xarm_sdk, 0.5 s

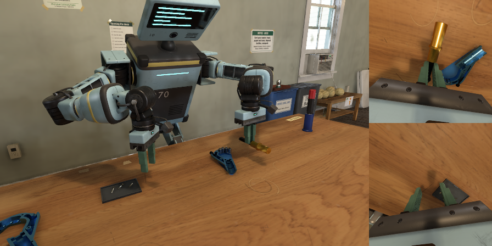R 530 -271 829, -1 0 -100, 72 -69 -1, 46. L 566 124 834, 0 3 -100, 0 -100 -3, 11. Base. Camera 1115 -438 1143, -85 44 -29, 47 88 -5
right.set_servo_cartesian([529.7, -271.2, 829.2, -179.6, 0.1, 46.3])
right.set_gripper_position(356)
left.set_servo_cartesian([566.4, 123.9, 833.8, -178.3, -0.2, 0.0])
left.set_gripper_position(86)
base.move(0.0, 0.0, 0.0)

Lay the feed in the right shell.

right.set_servo_cartesian([545.7, -387.3, 831.6, -179.7, 0.0, 27.3])
left.set_servo_cartesian([580.8, 58.3, 820.6, -179.7, 0.0, -27.7])
left.set_gripper_position(3)
base.move(0.0, -0.1, 0.0)
